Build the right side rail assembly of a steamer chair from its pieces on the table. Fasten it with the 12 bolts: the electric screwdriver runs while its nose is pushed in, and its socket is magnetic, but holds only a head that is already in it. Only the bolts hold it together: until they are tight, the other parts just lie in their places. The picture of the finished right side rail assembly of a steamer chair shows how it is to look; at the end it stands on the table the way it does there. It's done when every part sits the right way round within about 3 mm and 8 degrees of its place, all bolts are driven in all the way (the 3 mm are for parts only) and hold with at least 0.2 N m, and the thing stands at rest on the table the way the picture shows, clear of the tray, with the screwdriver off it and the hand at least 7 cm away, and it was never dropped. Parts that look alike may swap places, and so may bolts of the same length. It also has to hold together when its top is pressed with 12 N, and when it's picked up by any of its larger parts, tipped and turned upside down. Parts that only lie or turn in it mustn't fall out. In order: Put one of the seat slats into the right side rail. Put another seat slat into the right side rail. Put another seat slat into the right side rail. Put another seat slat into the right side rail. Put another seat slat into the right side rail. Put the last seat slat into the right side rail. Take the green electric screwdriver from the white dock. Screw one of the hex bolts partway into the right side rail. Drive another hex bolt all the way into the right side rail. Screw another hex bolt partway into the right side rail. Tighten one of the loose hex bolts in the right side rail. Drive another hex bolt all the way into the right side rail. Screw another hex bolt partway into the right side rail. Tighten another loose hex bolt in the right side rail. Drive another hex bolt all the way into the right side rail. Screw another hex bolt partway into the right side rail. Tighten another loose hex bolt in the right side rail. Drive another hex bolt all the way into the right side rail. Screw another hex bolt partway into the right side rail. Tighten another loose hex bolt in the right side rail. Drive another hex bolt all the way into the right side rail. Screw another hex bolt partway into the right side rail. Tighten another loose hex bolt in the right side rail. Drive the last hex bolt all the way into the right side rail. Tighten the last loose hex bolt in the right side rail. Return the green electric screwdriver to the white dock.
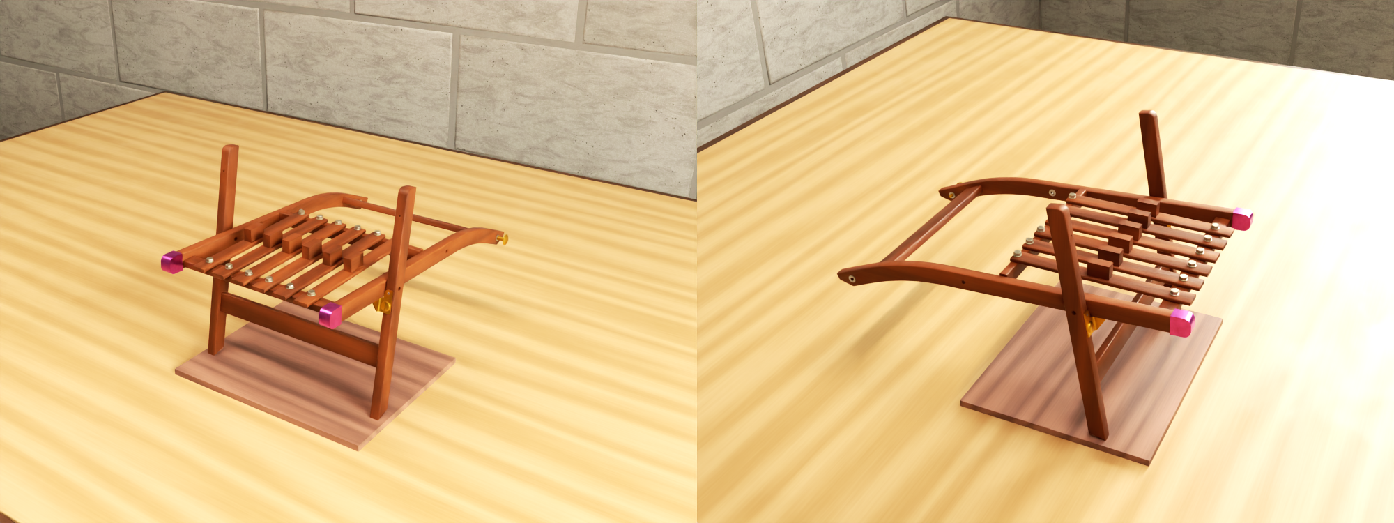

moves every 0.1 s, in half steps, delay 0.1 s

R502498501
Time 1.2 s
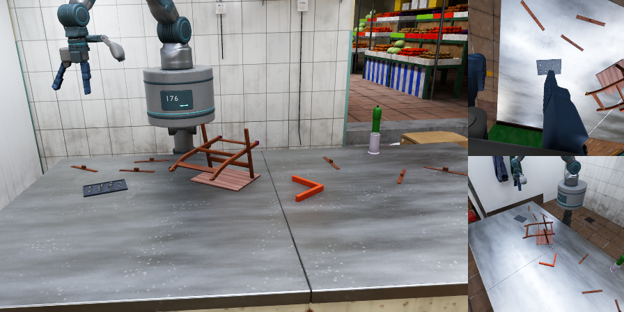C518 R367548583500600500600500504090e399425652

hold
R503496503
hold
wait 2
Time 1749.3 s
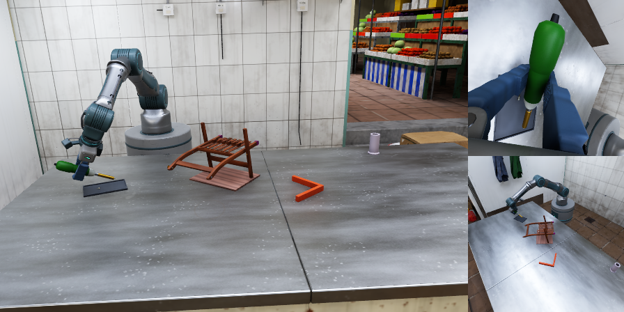C518 R357614562449581529480456588025e393525632

hold
hold
hold
hold
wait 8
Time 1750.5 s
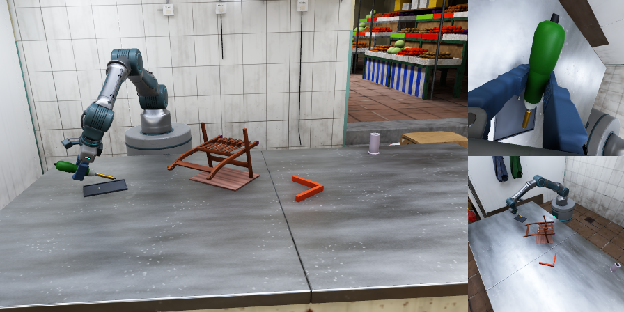C518 R357614562449581529480456588025e393525632

hold
hold
hold
hold
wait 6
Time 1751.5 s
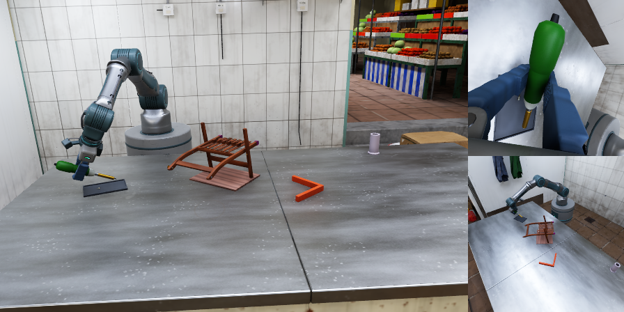C518 R357614562449581529480456588025e393525632

hold
hold
hold
hold
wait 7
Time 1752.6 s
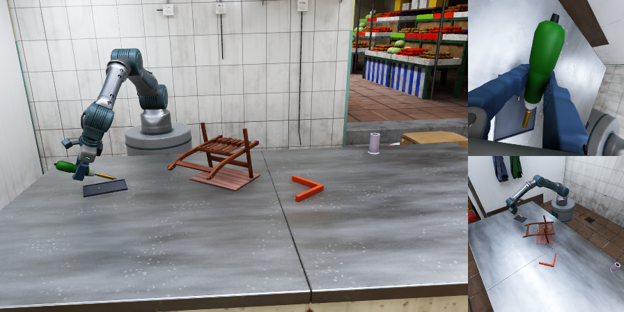C518 R357614562449581529480456588025e393525632

hold
hold
hold
hold
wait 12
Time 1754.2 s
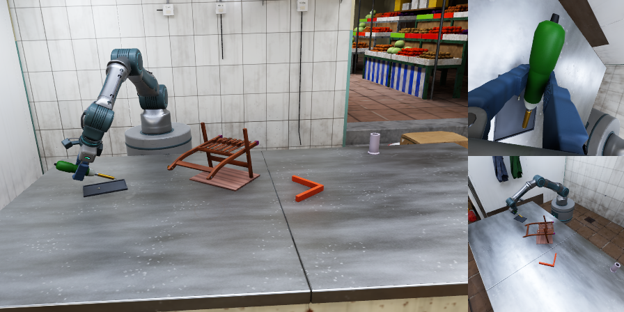C518 R357614562449581529480456588025e393525632

hold
hold
hold
hold
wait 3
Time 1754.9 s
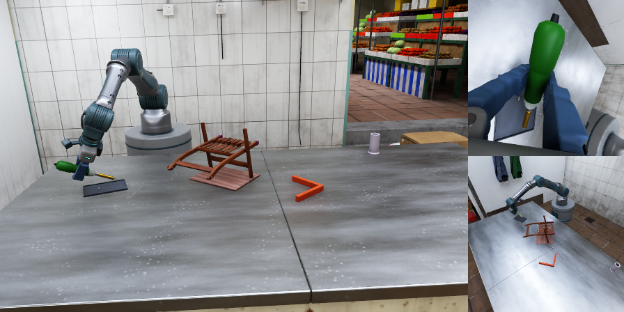C518 R357614562449581529480456588025e393525632

hold
hold
hold
hold
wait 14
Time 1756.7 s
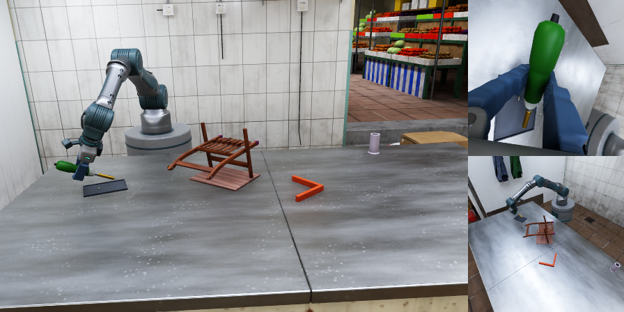C518 R357614562449581529480456588025e393525632

hold
hold
hold
hold
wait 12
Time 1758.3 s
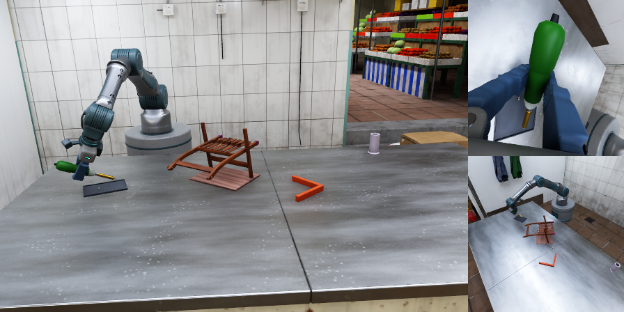C518 R357614562449581529480456588025e393525632

hold
hold
hold
hold
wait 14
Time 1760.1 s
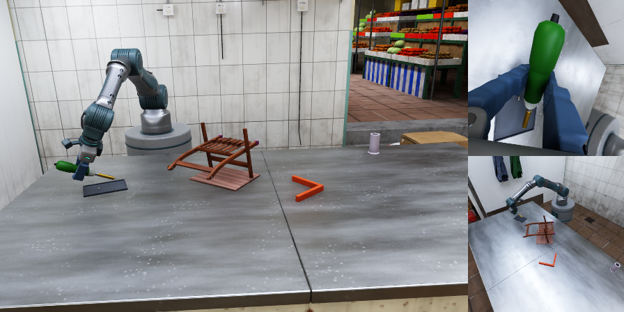C518 R357614562449581529480456588025e393525632

hold
hold
hold
hold
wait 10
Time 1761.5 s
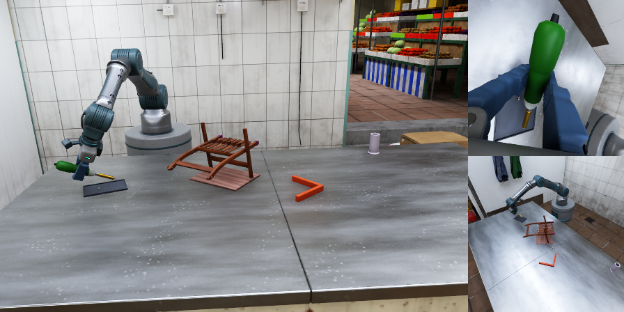C518 R357614562449581529480456588025e393525632

hold
hold
hold
hold
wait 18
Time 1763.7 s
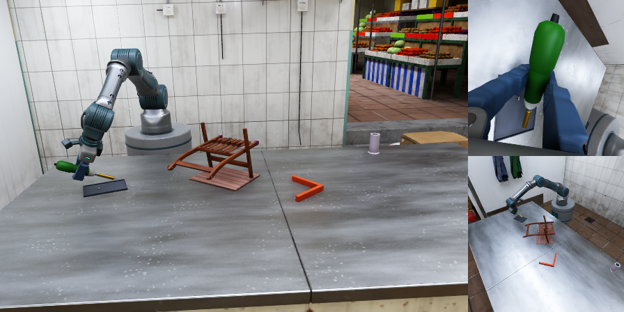C518 R357614562449581529480456588025e393525632

hold
hold
hold
hold
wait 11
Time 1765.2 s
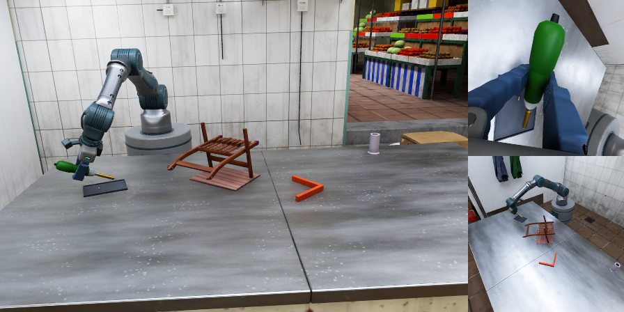C518 R357614562449581529480456588025e393525632

hold
hold
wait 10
R500482502
R502462501
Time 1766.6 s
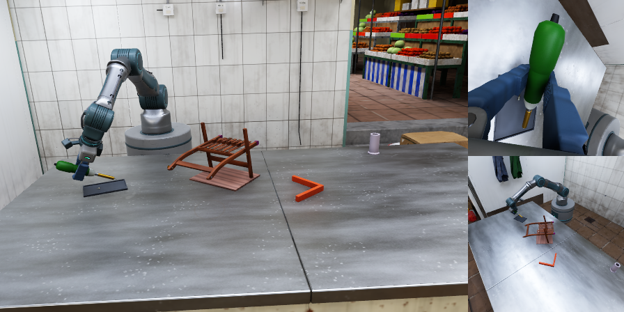C518 R357614562449581529480456588025e393525632

R507436504
R516416508
R533402509499496506500
R547400509499492513500
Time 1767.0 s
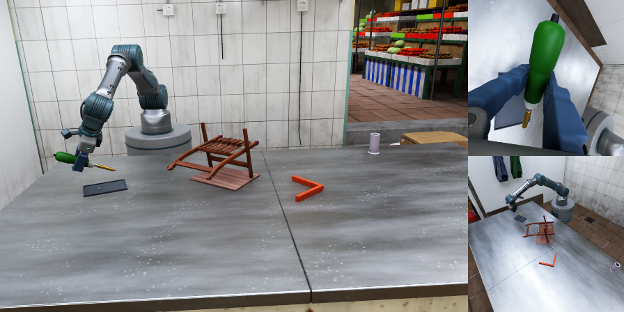C518 R359601563449581528480457588025e395518636

R562406510496490519500
R568412509495488522500
R574418509493484524500
R578420510493484524500
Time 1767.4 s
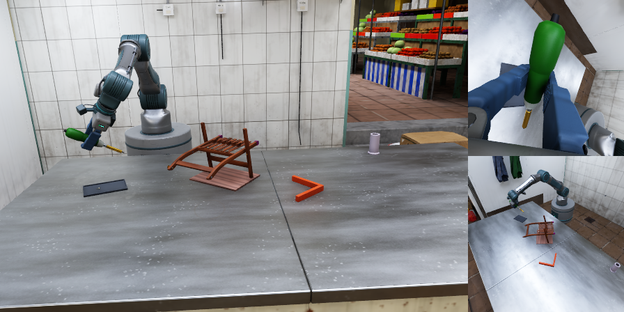C518 R371583564437574521478456587025e405509643

R582426516491482523500
R584432517489482523500
R587436519489482521500
R591440520486480520500
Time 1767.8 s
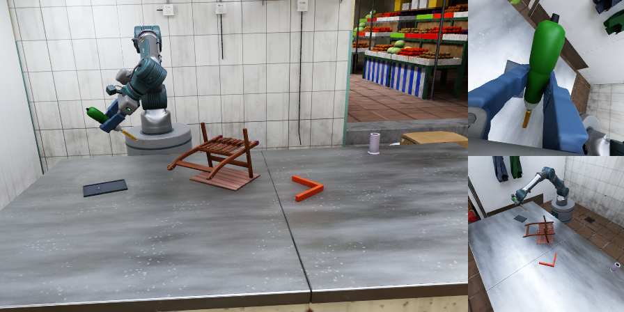C518 R386570566424565510475458587025e414504650

R591444522486480518500
R594448523484478518500
R596452525484478518500
R597456529481476517500
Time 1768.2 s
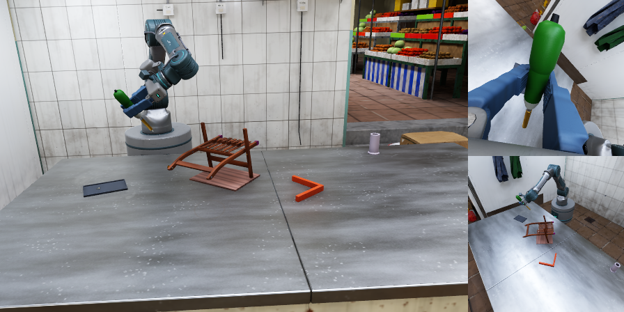C518 R405559570416554492468463587025e423498659

R596458531481476515500
R594460533480474513500
R594464533480472511500
R597468535478470509500
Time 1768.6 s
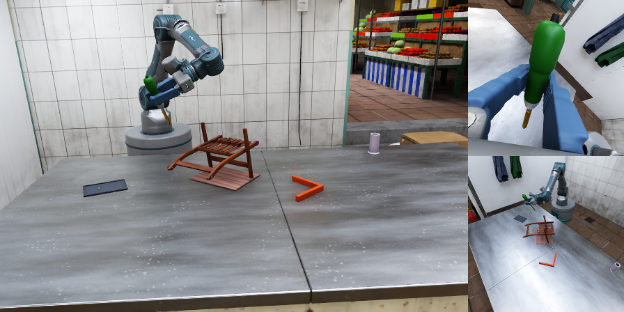C518 R428550576414540468455471584025e432492673

R595470535478470509500
R593476538477470507500
R589480537479468505500
R585484538478468503500
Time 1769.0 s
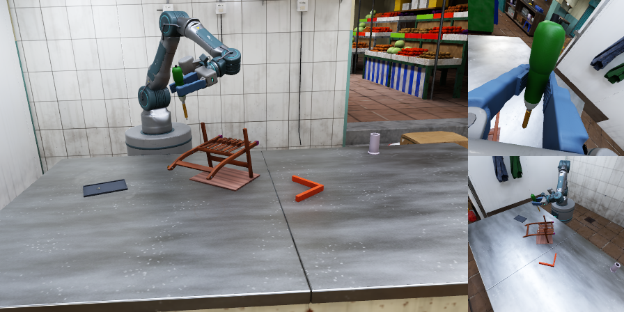C518 R447545583422527444439481577025e437489683

R579488537480466503500
R572492536480466501500
R568498535479466499500
R564502534481466496500
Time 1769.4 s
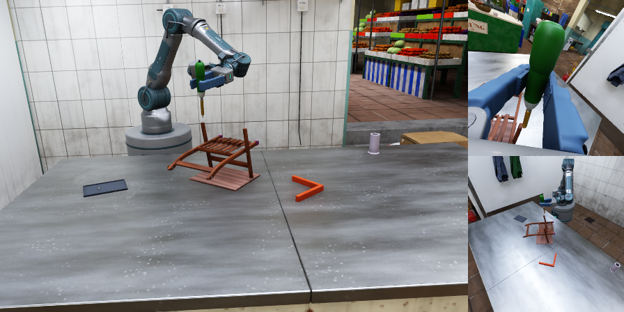C518 R464544590437516424422490562025e438487691

R559508531483466496500
R552514529485468495500
R542534523489476496500
R533556517
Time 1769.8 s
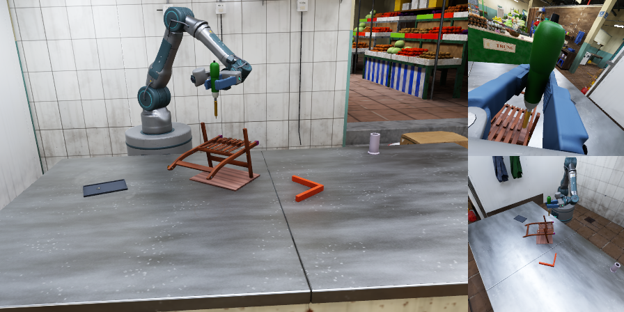C518 R475546596455508411411499545025e438486695

R519564510
R507560504
R499546502
R497534503500500500500
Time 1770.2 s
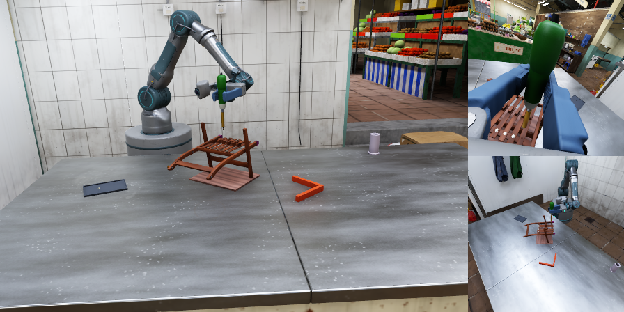C518 R480559598459506409409500541025e446491692

R499518502
R499506502
hold
hold
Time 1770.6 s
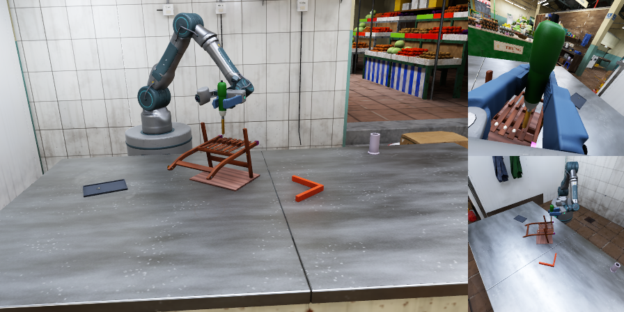C518 R480563598459506409409500541025e448492691

hold
hold
hold
hold
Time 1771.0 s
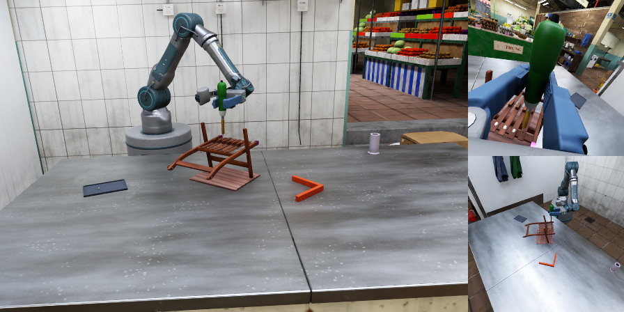C518 R480563598459506409409500541025e448492691

hold
hold
hold
hold
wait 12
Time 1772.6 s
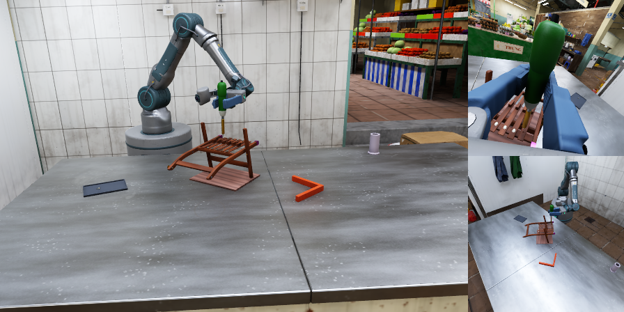C518 R480563598459506409409500541025e448492691

hold
hold
hold
hold
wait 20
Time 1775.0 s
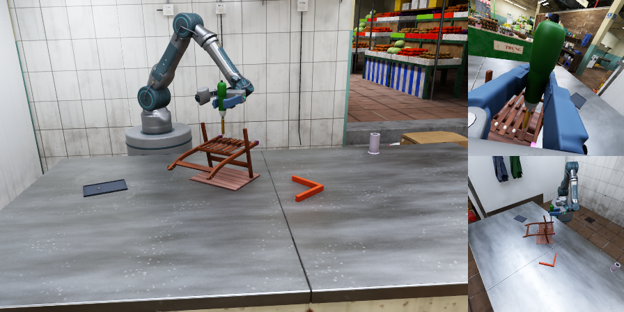C518 R480563598459506409409500541025e448492691

hold
hold
hold
hold
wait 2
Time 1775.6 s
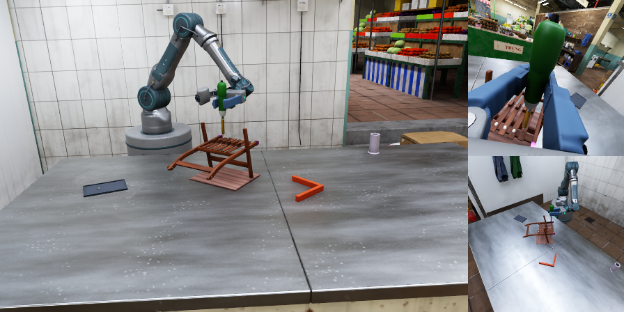C518 R480563598459506409409500541025e448492691

R499500506
R500504508
R498506509
R497502505
hold
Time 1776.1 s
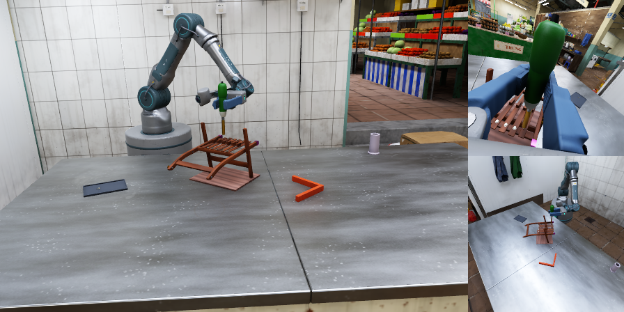C518 R480565599459506409409500541025e449493691

hold
hold
hold
hold
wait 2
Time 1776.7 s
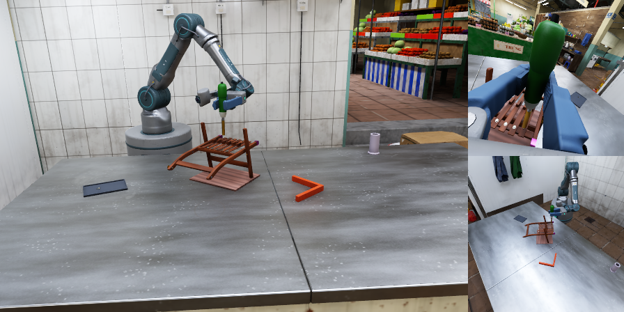C518 R480565599459506409409500541025e449493691

hold
hold
hold
hold
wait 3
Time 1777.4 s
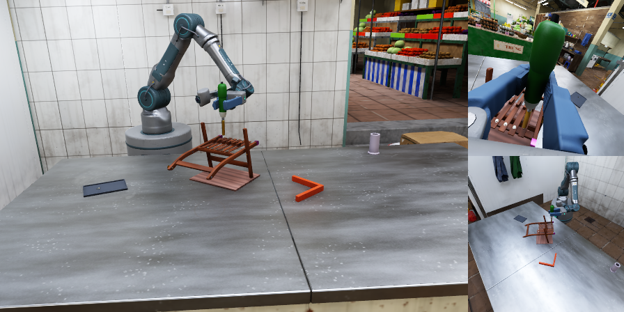C518 R480565599459506409409500541025e449493691

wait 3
R499498502
R499504502
R499506502
hold
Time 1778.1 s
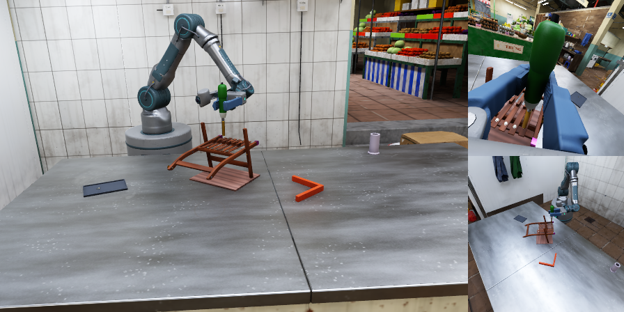C518 R480566599459506409409500541025e449493691

R499496502
R496494501
hold
hold
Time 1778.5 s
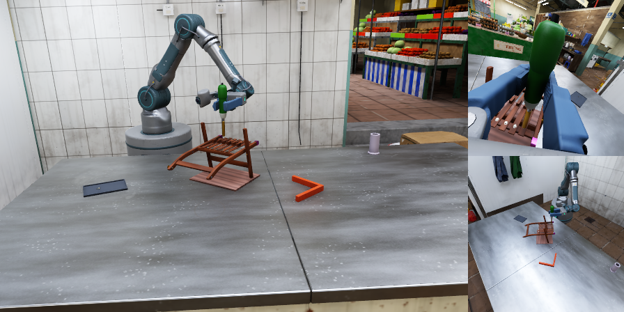C518 R480566599459506409409500541025e449493691

R499496502
hold
hold
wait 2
R499498502
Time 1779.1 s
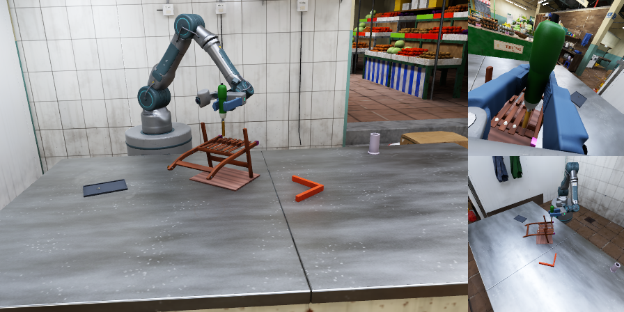C518 R480566599459506409409500541025e449493691

R499500502
R499500504
hold
R499496504
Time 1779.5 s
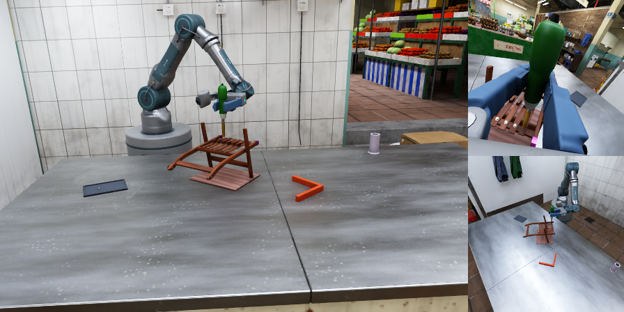C518 R480567599459506409409500541025e450494691

R499496504
hold
R499496504
hold
R499498502
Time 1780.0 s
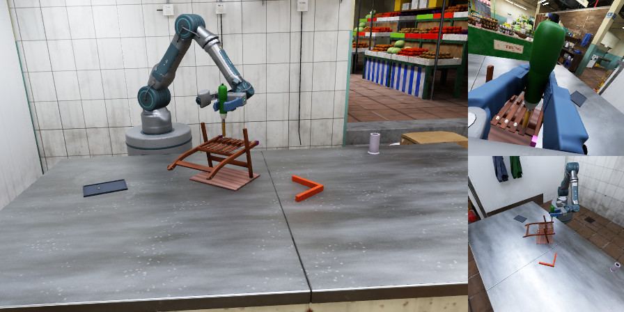C518 R480567600459506409409500541025e450493691

R497500503
R497502503
hold
R499500502
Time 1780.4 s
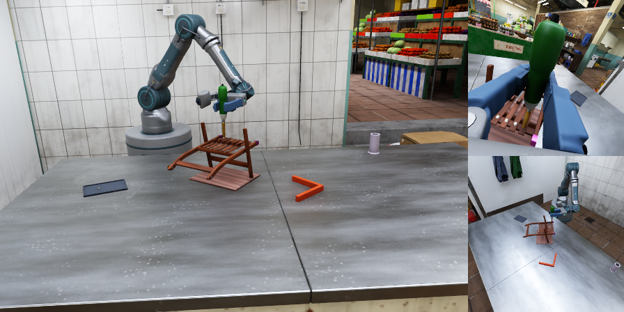C518 R480567600459506409409500541025e450494691

R499496502
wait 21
R498496500
hold
R500498500
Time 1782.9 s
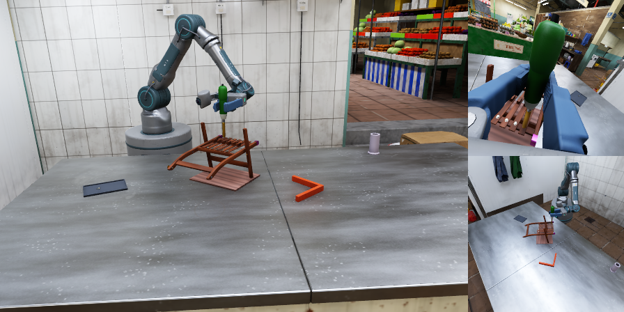C518 R480567600459506409409500541025e450494691

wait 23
R497498503
hold
R495498505
hold
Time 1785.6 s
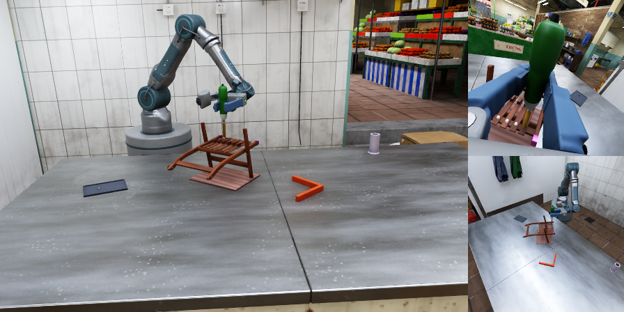C518 R480567600459506409409500541025e450494691

R495498503
R496496501
R498496499
hold
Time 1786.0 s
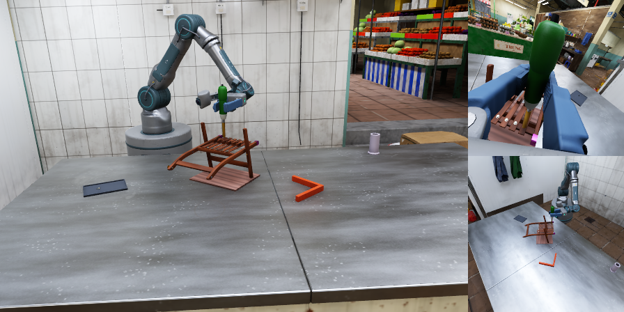C518 R480567600459506409409500541025e450494691

R500496500
R500496502
hold
R499496504
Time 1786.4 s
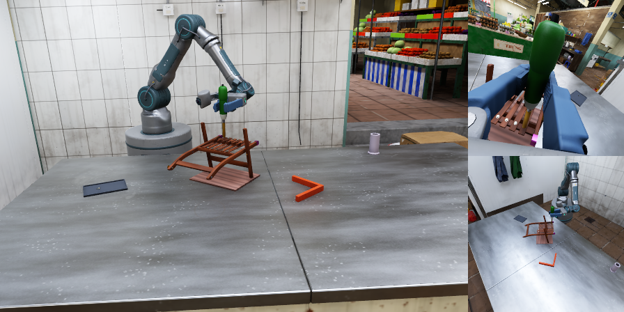C518 R481567600459506409409499541025e450494691

hold
R497496503
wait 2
R498496500
hold
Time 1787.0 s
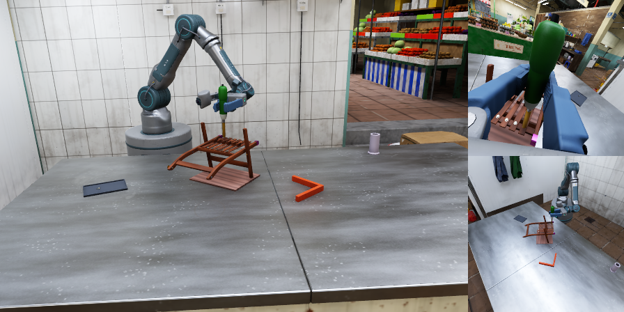C518 R480567600459506409409499541025e450494691

hold
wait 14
R499498502
R499500502
R498502500
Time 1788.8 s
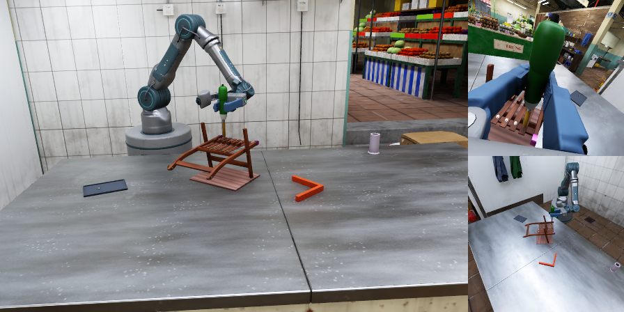C518 R480567600459506409409499541025e450494691

R498504500
R498506500
R498506500
R498506500
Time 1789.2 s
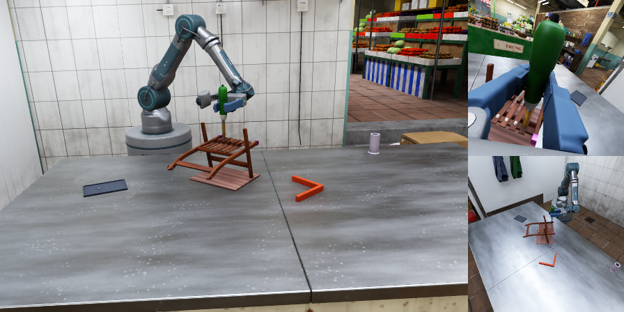C518 R480568600459506409409499541025e451494690

hold
hold
hold
hold
